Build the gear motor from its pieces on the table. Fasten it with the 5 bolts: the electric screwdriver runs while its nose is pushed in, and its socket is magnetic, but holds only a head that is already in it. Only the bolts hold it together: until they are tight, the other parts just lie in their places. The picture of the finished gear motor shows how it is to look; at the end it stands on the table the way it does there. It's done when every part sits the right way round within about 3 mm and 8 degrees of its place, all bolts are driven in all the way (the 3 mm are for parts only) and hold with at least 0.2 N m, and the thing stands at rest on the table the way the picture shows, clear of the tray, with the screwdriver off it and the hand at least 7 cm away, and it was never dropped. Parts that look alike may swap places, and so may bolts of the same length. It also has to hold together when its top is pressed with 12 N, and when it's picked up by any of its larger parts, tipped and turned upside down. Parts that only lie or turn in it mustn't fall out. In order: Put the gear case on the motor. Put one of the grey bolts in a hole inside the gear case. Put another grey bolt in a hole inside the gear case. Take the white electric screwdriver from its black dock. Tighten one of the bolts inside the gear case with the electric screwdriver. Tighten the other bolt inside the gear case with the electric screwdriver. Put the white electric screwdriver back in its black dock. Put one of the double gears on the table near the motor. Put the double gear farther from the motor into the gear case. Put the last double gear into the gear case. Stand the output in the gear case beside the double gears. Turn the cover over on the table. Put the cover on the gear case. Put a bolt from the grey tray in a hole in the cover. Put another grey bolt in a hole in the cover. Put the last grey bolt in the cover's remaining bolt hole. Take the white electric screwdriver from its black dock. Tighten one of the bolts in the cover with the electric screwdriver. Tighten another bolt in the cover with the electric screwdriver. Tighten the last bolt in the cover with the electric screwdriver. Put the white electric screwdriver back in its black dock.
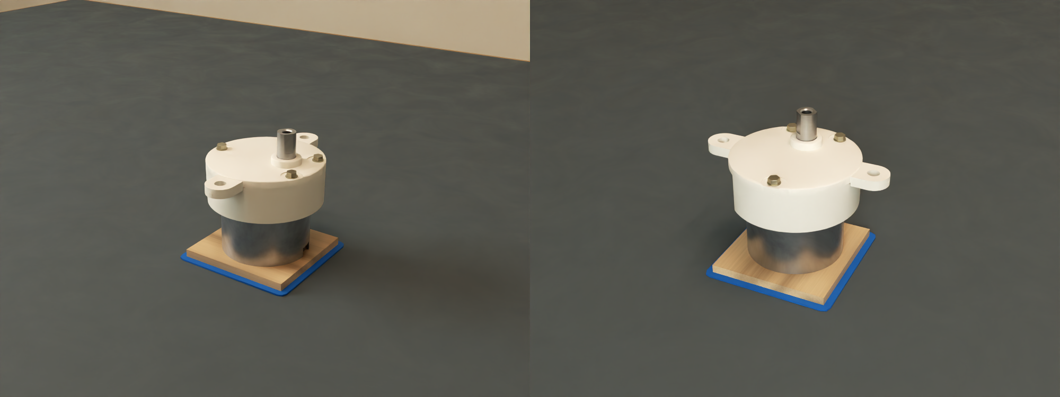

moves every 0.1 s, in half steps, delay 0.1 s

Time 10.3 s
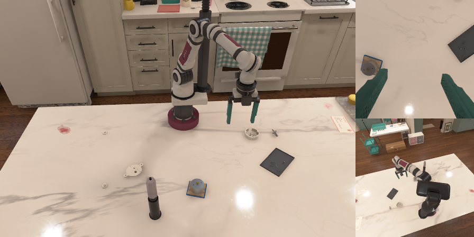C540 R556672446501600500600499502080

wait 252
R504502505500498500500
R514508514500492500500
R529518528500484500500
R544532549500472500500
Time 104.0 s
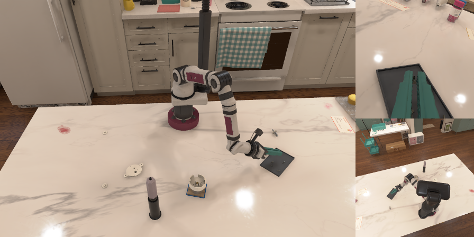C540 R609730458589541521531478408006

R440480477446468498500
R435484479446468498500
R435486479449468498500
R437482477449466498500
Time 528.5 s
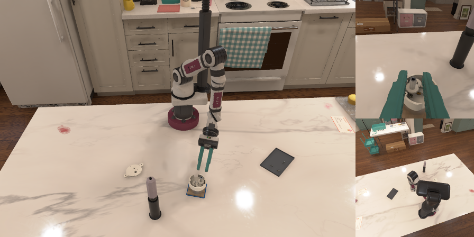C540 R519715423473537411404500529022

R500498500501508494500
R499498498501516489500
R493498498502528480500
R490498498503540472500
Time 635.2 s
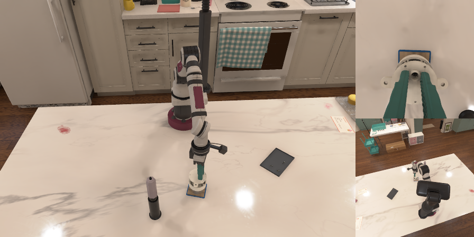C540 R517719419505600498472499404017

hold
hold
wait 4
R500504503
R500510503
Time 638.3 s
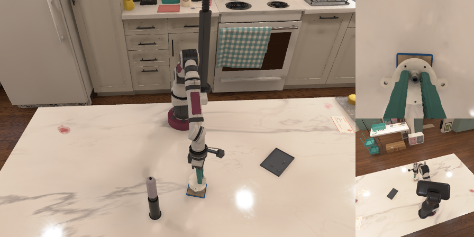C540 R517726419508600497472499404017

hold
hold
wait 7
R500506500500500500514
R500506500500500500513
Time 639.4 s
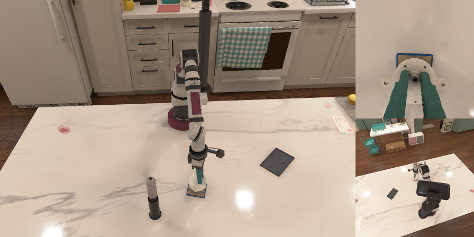C540 R517726419508600497472499404017

hold
hold
R500498503
R500480503
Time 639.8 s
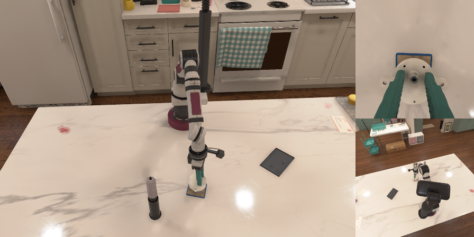C540 R517726419508600497472499404029

R500460500
R502446499
R502448499
R500468500
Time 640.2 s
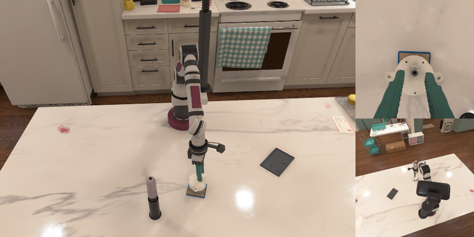C540 R517718419508600496472499404030

hold
hold
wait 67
R507500502500500500503
R518498506
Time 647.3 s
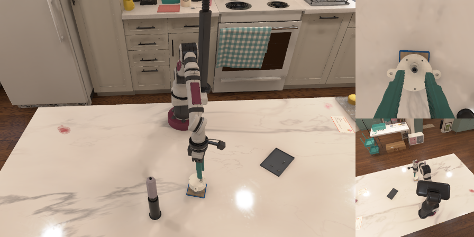C540 R517715419508600497472499404030

R540496514501502502497
R563498523501506502500
R582500530501506502491
R589504532501506502500
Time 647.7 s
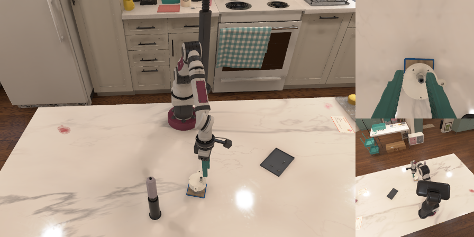C540 R525715422507600497470499405032

R594508531503506500500
R594510531503506500500
R595512530503506500495
R597512529503506500500
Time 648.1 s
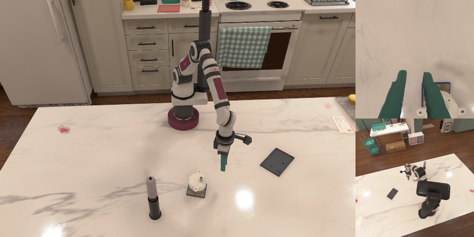C540 R543716428505600498466500406024

R597514529501506502500
R595514530501508502500
R594516528500508500496
R592520530502508499500
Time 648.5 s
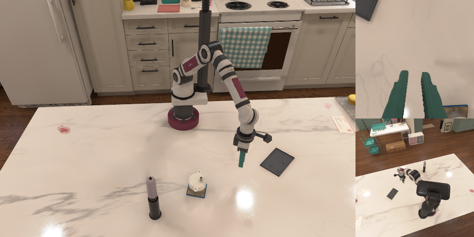C540 R563719435502600499462500408019

R591526531502508499500
R591532531501510502500
R591534528501510502500
R590534527500510500500
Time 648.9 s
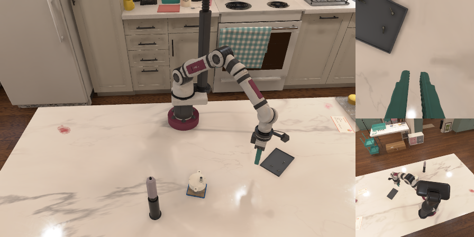C540 R581724441501600500456500410015

R584534526500508500500
R580536527500508500500
R560534523499508498500
R532530510
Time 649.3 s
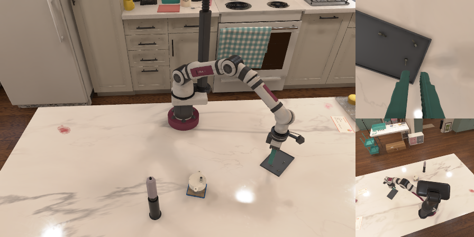C540 R598731447499600500451500413015

R510520502
R502510499
hold
hold
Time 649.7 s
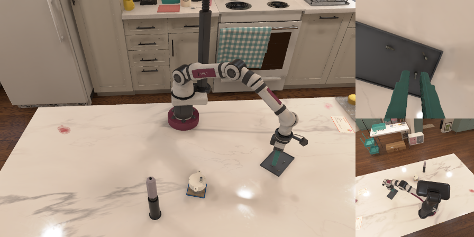C540 R602735448500600499449499414015

hold
hold
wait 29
R500506500500500500496
R499524498
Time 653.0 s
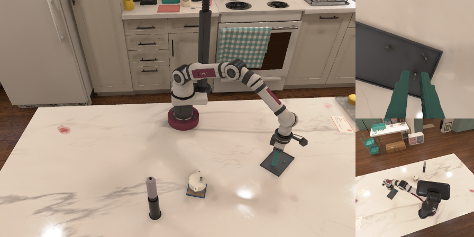C540 R602735448500600499449500414015

R497536500
R497532500
R496520501
R497510500500500500500
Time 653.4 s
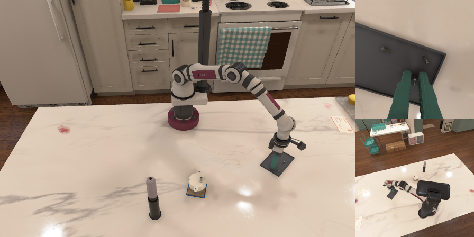C540 R602741448500600500449500414011

hold
hold
R500502500500500500489
hold
hold
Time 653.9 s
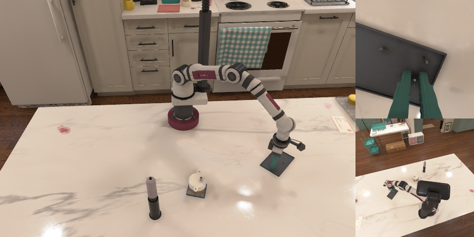C540 R602742448500600500449500414007

hold
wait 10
R500494500
R498482501
R487466497501498494500
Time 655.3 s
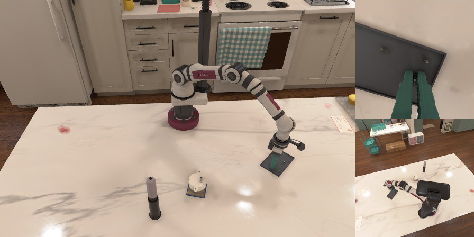C540 R602741448500600500449500414006

R472454492503496487500
R454448486505494478500
R439450486505490472500
R423460483504488468500
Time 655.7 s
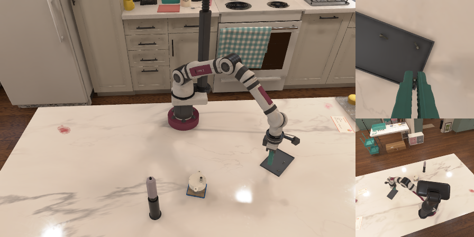C540 R595732446512599501452507413006

R412470479503488463500
R410472476502488462500
R409472475501490460500
R410474473498490460500
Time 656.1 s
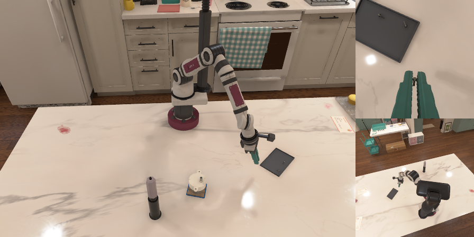C540 R578725442537593504463519409006

R410476471497490459500
R410476471495490460500
R412474469492490460500
R410476471491492461500
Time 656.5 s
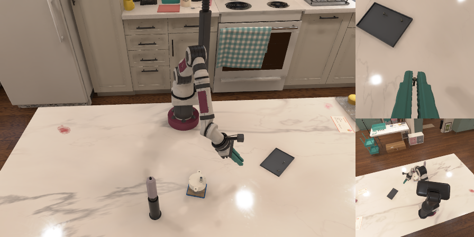C540 R559720436562579505475525406006

R408478470489492459500
R404484473488492461500
R406488474485492460500
R404490476484492462500
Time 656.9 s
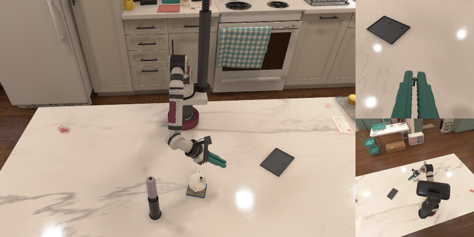C540 R540716430581559503488523403006

R401492475482494463500
R403496474481494464500
R409498475479494465500
R423504476480494470500
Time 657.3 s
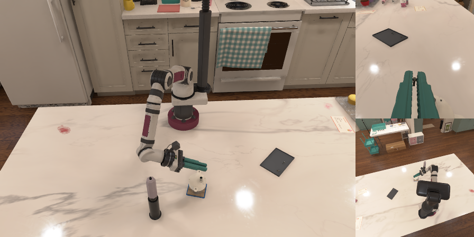C540 R520714425593536502497512401006

R435510479482494476500
R454522486487496482500
R471530493493498488500
R487528497
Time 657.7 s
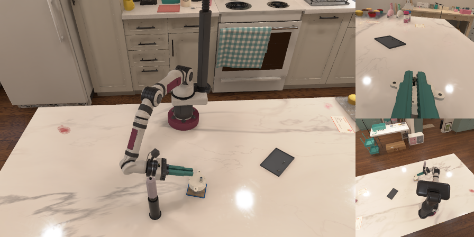C540 R508717421598521502502500400006

R496520501
R500510500
hold
R500502500
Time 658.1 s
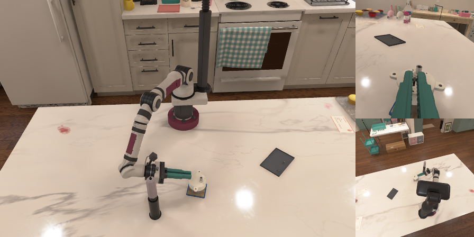C540 R507720421598520502502500400006

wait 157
R500502500
R499506498
R499508498
R500508500
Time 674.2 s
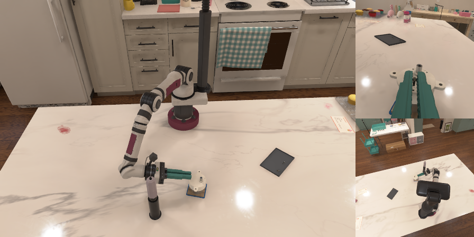C540 R507721421598520502502500400006

R500508500
R500506500
R500504500
R500504500
